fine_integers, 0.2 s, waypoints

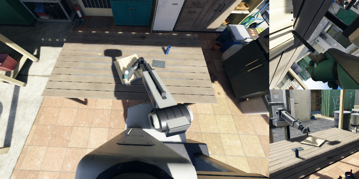R 436 315 135, -6 99 -11, -97 -8 -24, 0, tips 36 64 103, 19 31 74, 5 29 74, -8 26 69, -20 27 71. Base. Camera 9 173 884, 36 1 -93, 3 -100 0
43602,31527,13541,-14427,10637,10279,0,3593,6365,10287,1917,3136,7357,535,2882,7354,-833,2575,6915,-2040,2732,7081,0,0,0

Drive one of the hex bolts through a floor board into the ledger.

43611,31519,13341,-14367,10588,10314,0,3445,6472,10184,1969,3021,6985,535,2881,7343,-838,2875,5412,-1728,2646,4752,-2,-5,-2
